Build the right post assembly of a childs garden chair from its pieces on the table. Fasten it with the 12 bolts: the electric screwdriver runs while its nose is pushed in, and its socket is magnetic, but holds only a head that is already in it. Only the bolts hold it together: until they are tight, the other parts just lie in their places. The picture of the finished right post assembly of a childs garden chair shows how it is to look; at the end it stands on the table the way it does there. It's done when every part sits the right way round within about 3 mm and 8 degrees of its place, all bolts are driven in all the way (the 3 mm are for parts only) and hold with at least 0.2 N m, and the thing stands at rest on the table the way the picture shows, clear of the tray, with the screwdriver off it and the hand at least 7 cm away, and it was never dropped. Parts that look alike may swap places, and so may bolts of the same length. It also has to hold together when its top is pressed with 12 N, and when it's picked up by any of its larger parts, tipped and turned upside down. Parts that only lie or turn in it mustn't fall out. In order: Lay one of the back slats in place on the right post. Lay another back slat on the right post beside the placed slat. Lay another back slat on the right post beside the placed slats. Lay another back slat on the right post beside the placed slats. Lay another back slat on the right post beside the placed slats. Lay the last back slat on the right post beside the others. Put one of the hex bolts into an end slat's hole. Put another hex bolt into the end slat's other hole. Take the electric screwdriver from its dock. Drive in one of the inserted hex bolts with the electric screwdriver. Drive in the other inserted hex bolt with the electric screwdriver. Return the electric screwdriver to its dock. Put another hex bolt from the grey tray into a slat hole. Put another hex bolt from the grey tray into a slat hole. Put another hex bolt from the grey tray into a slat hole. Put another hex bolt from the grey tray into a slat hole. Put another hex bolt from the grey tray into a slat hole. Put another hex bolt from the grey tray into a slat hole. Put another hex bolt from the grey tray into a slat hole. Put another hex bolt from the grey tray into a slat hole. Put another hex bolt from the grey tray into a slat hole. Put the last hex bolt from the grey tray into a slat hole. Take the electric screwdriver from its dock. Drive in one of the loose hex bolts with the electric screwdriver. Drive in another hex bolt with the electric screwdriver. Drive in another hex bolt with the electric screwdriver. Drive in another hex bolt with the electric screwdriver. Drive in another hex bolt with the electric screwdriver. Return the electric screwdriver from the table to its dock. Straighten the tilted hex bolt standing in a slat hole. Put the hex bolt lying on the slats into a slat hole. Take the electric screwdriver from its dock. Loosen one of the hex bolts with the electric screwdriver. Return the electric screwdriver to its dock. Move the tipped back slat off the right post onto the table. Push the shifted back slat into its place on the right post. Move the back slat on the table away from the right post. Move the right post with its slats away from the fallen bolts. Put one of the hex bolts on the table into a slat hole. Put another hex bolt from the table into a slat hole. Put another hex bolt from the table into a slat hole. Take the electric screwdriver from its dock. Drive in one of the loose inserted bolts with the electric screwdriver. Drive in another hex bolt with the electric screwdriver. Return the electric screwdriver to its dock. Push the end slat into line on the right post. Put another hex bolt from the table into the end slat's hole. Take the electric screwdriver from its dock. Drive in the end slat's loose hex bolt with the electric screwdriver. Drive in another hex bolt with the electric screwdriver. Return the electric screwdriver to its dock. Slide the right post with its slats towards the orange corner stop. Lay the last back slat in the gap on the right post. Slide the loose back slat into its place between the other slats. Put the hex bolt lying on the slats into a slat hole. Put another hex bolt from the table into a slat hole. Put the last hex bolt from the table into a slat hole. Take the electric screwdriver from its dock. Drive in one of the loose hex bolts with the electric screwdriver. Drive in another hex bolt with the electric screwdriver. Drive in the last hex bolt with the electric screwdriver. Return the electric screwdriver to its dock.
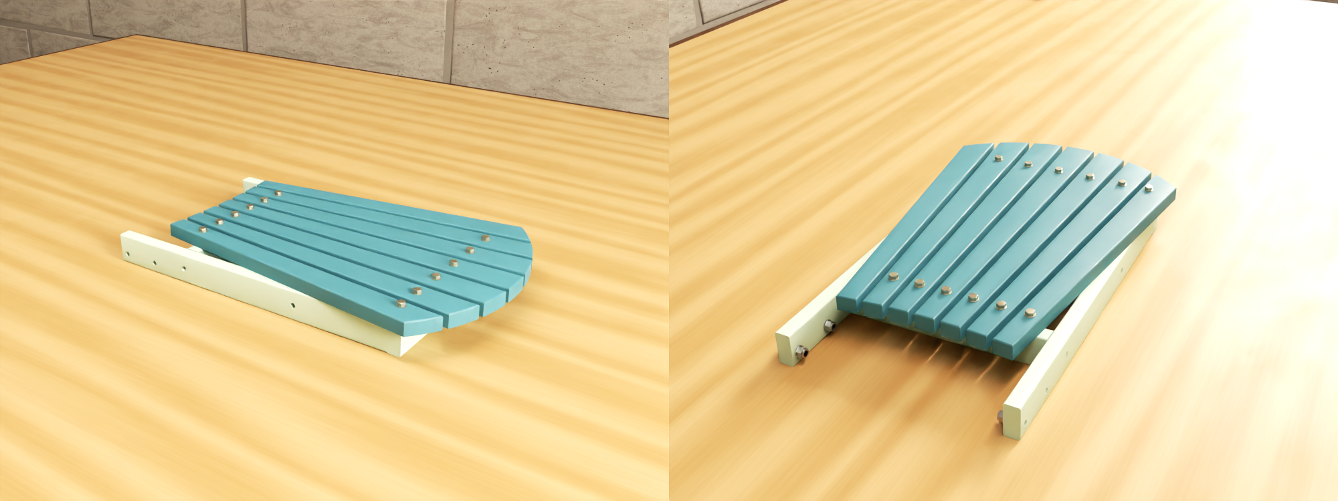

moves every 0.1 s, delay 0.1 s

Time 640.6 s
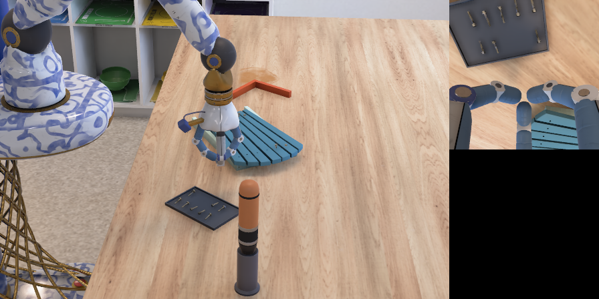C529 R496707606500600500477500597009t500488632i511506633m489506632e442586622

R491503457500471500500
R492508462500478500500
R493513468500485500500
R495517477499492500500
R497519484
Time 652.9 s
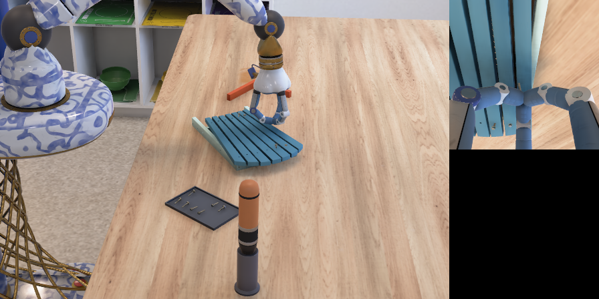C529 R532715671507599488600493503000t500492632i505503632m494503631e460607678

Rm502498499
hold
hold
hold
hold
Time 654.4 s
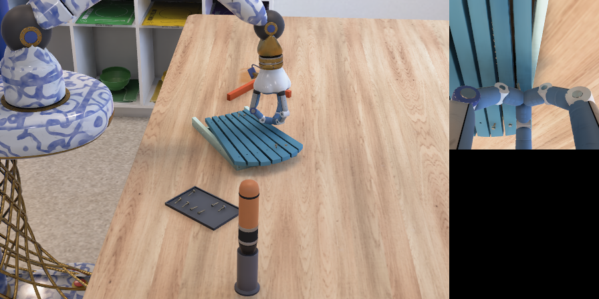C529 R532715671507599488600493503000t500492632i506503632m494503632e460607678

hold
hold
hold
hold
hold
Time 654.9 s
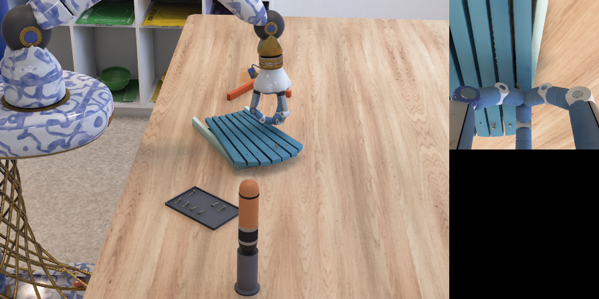C529 R532715671507599488600493503000t500492632i506503632m494503632e460607678

hold
hold
hold
hold
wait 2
R500500500500501500500
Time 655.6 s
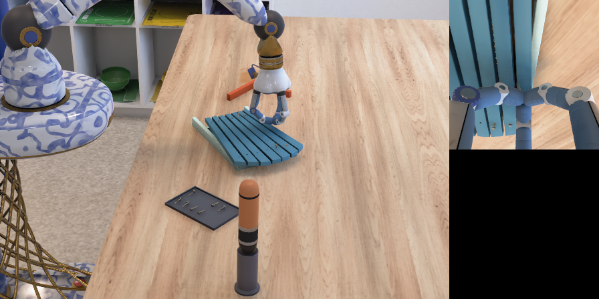C529 R532715671507599488600493503000t500492632i506503632m494503632e460607678

R499501500501507499500
R498503499501512498500
R497504498501515498500
R497504498501515498500
R497504499501510499500
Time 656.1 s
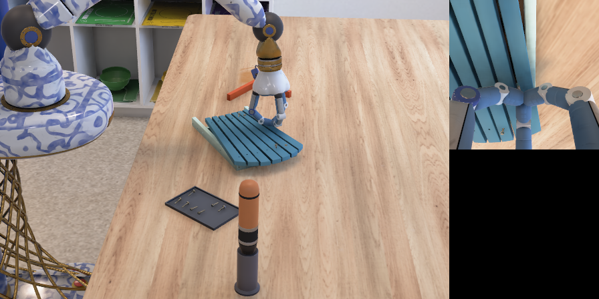C529 R531716671507599488599491485000t500492632i506503632m494503632e460607679

R497504499
R498504499
R499503499
hold
Rt500503497m501499499
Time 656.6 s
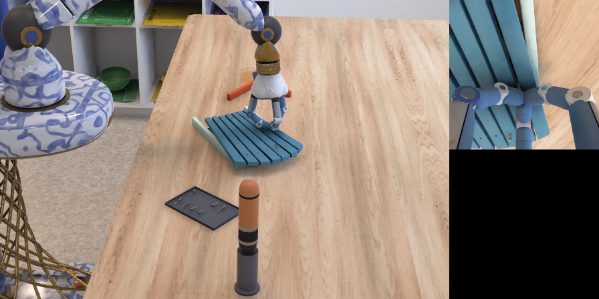C529 R530718670507599488597491479000t500492632i506503632m494503632e460608679

R500500500t500501499i500499500m501500500
Rt500499500i501500500m499500500
Rt500499500i501501500m499501500
Rt500498500i502501500m498501500
Rt500498500i502501500m497502500
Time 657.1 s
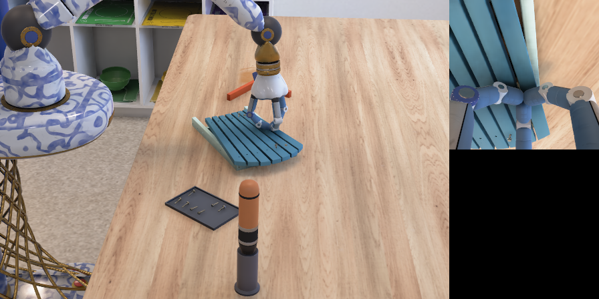C529 R530718670507599488597491480001t500490633i507504632m493503632e460608679

Rt500495499i505503500m495503500
Rt500497500m496503501
Rt500498500m497502501
hold
R500500500501500501500
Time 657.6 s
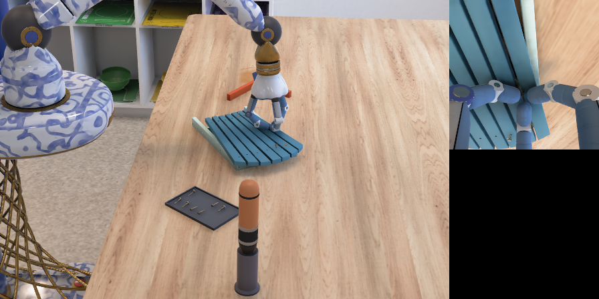C529 R530718670507599488597491480011t500486632i512507632m488506632e460608679

R498501501507500504500
R497502502512502506500
R497501500510515504500
R499500500505524502500
R499499501501503501500
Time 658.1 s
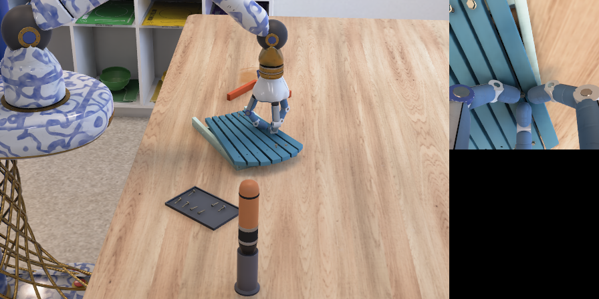C529 R529718671500600500594500466012t500486632i512507632m488507632e462609673

R500500499500473500500e500500495
R500500499500457500500
R500500500500453500500
R500499500500453500500
R500499500500460500500
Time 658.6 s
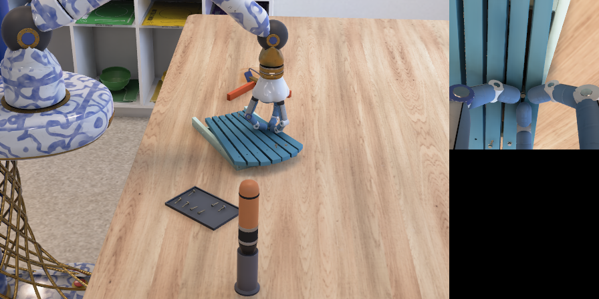C529 R529719671500600500596500527012t500486632i512507632m488507632e463608669

R500499500500493500500
R500500500500526500500
R500500500500534500500
R500500500500526500500
R500500500500513500500
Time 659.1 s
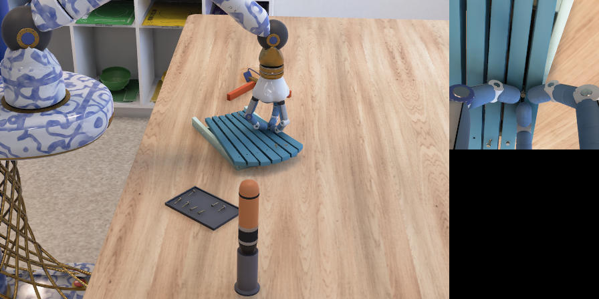C529 R529718671500600500600500506012t500486632i512507632m488507632e463609670

hold
hold
Rt500503500i498499500m502499500
Rt500505500i496498500m504498500
Rt500505500m504498500
Rt500505500i496498500m504498500
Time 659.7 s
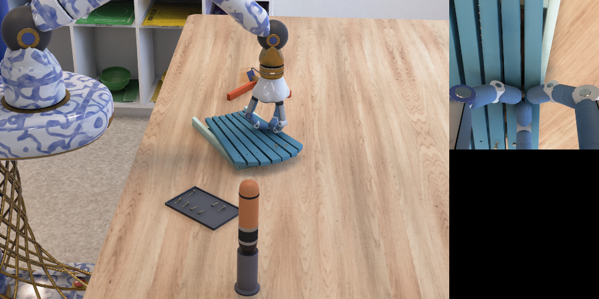C529 R529719671500600500600500502008t500489632i510506632m490506632e463609670

Rt500499500i496498500m504498500
Rt500498500i496498500m502499500
Rt500501499i500500499
Rt500504498i497498497m503498497
R500499500t500505498i496498496m505498496
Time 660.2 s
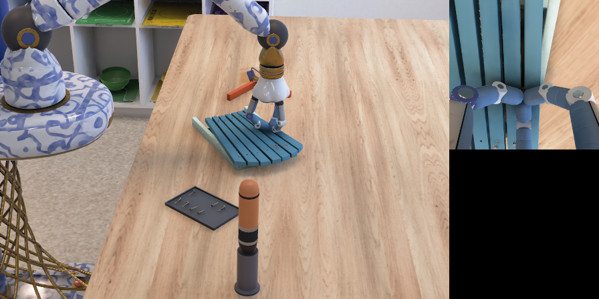C529 R529718671500600500600500502001t500490632i507504633m493504633e463609670

R500497500
R500495500t500505497i495497496m505497496
R500491500m506497496
R500489500t500506496i494496495m506496495
R500488500m507496495
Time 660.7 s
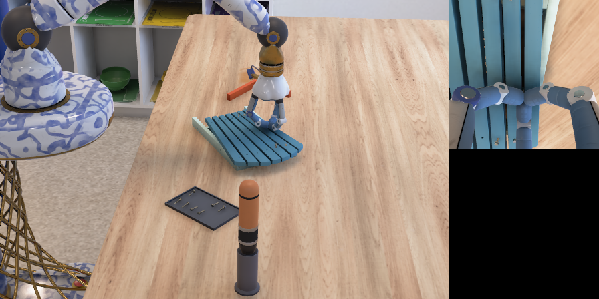C529 R529716671500600500600500503000t500492632i507504632m493504632e462607670

R500488499
R499488494500501500500
R498489487i493496495
R497493477500502501500
R496496469500503501500
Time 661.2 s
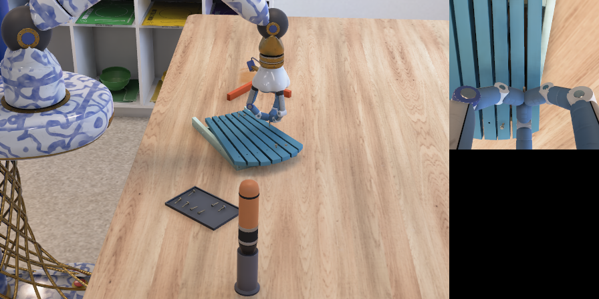C529 R529710667500600500600500501000t500492632i507504632m493504633e460603668

R496499464500504500500
R496500464500504500500
R496501467500504500500
R496501471500503500500
R496501475500502500500e501499491
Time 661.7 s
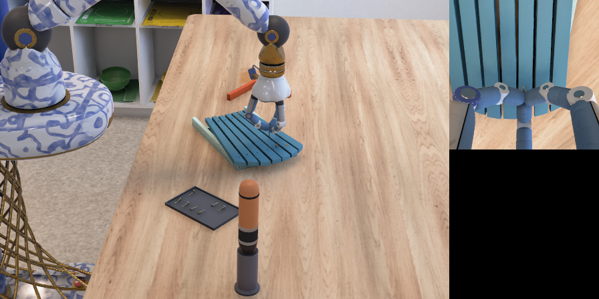C529 R528710650499600500600501495000t500492632i507504632m493504633e461602659

R497501479500502500500
R499504487
R499507493
hold
hold
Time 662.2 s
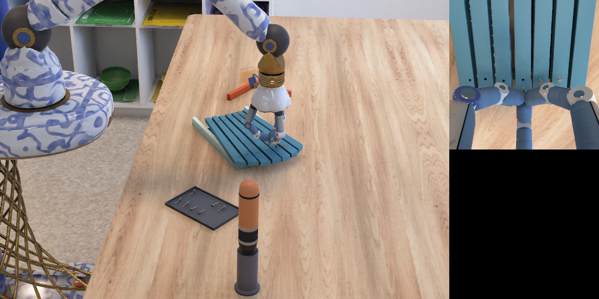C529 R527712642499600500600501492000t500492632i507504632m493504633e462603656

hold
R500500500
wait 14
R499500501
R499501503
R498502505
R498502504
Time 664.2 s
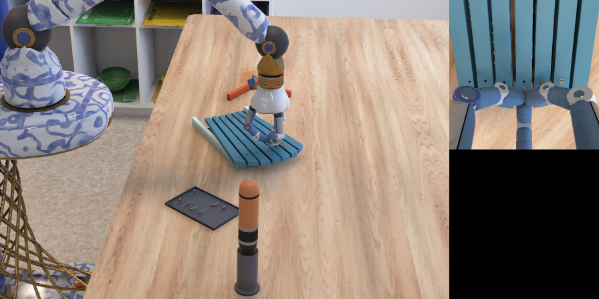C529 R527712643499600500600501493000t500492632i507504632m493504633e462603657

R499502502m506497495
R500502500
R500502499
R500501499
R500501500
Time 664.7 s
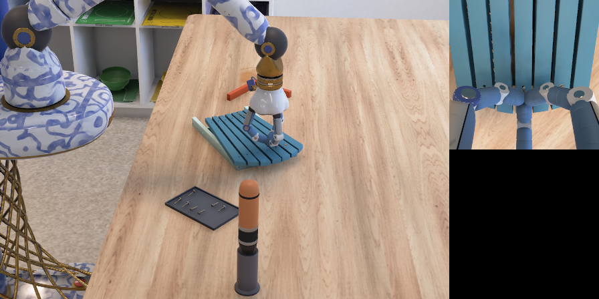C529 R526714644499600500600501493000t500492632i507504632m493504633e462603657

R500501500
R500501500
R500501500
R500501500
R500502500
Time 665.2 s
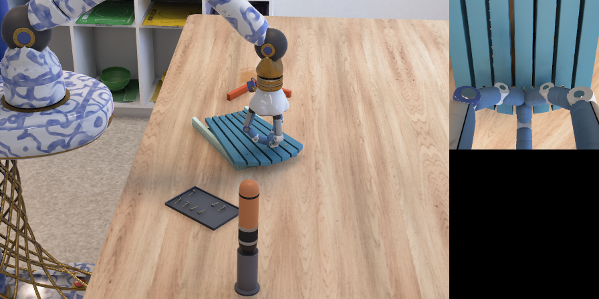C529 R526714644499600500600501493000t500492632i507504632m493504633e462603657

R500502500
R500502500
R500502500
R499503500
R499503500
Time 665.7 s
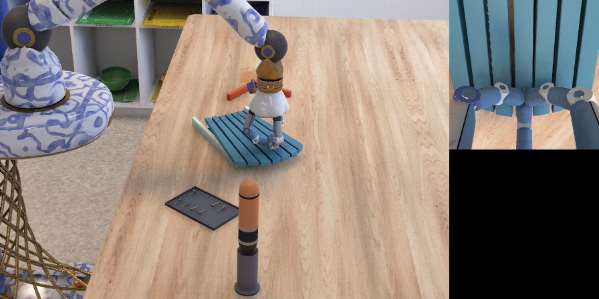C529 R526715644499600500600501493000t500492632i507504632m493504633e463604657

R500503500
R500502500
hold
R500501500i493496494
R500501500
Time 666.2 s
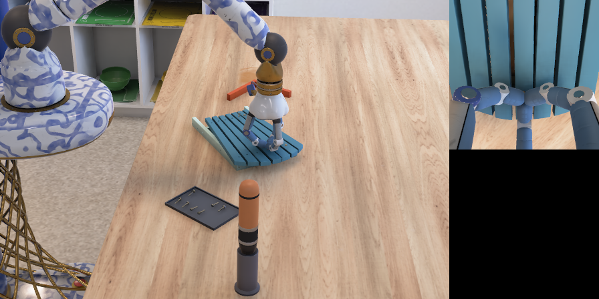C529 R526717644499600500600501493000t500492632i507504632m493504633e463604657

R500502500
R500500500
Rm506496496
hold
hold
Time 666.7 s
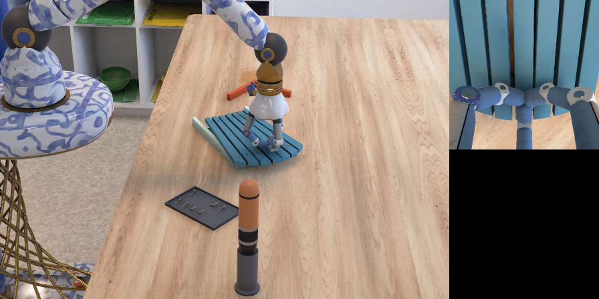C529 R526717644499600500600501493000t500492632i506504632m493504632e463605657

Rm507496495
hold
hold
Rt500504497i494497496m505497496
Rt500502499i498499499m502499499
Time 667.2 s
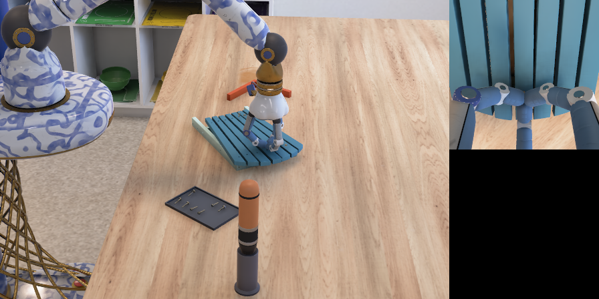C529 R526717644499600500600501493000t500492632i506504632m493504633e463605657

Rt500499500i501500500m499500500
Ri501501500m499501500
Rt500497500i502501500m498501500
Rt500496500i503502500m497502500
Ri503501500
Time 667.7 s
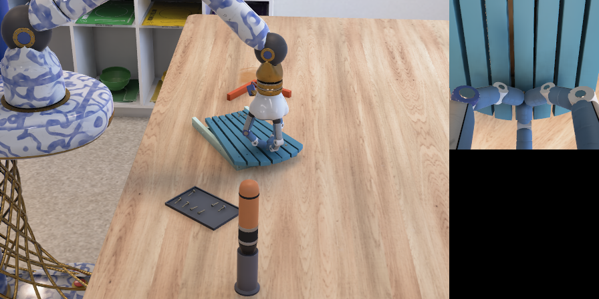C529 R526717644499600500600501493004t500489632i508505632m491505633e463605657

Rm498501500
Ri502500501
R499498500
R499495500
R500491500
R500489500
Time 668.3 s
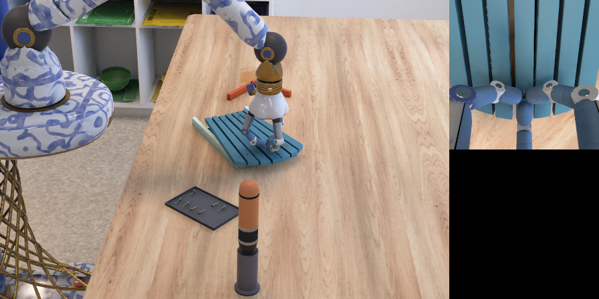C529 R526716644499600500600501493008t500488632i511506633m489506633e463604657

R500492500
hold
hold
hold
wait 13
R497494496
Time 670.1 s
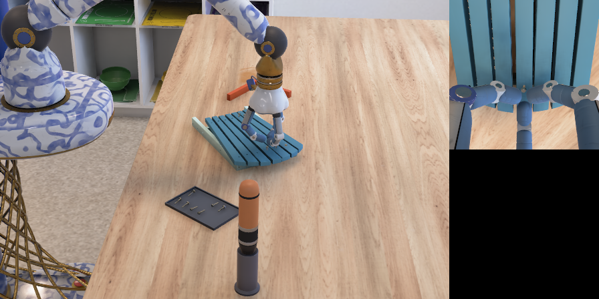C529 R526713644499600500600501493008t500488632i511506633m489506633e462602657

R494487492
R488485484500505500500
R482488476500512500500
R476493468500520500500
R472497463500527500500
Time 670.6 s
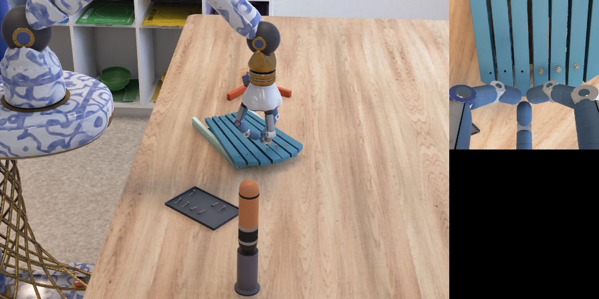C529 R520707633500600500597500477008t500488632i511506633m489506633e457595653

R470499461500531501500
R469499459500533501500
R469499459500533500500
R469500459500532500500
R470500460500531501500
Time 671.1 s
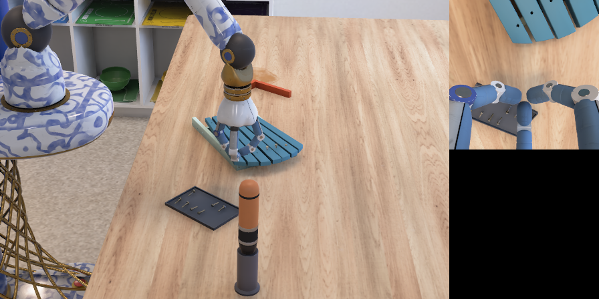C529 R505707612500600501569500427008t500488632i511506633m489506633e454591646

R470501461500531501500
R472503463500529500500
R474504466500526500500
R478508471500520501500
R482513476499512501500
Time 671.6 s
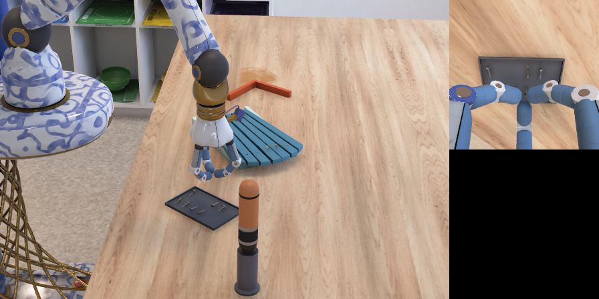C529 R492709593500600502527502404008t500488632i511506633m489506633e453591638

R487517482499506500500
R490519488e506511490
R494517492
R496515495
R498510498
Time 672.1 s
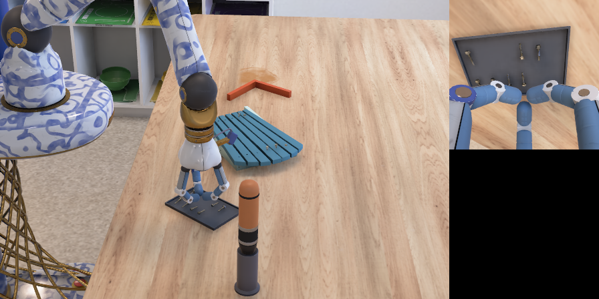C529 R487718586500600501521501402008t500488632i511506633m489506633e456597633

hold
hold
hold
hold
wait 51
R500504500498502503500
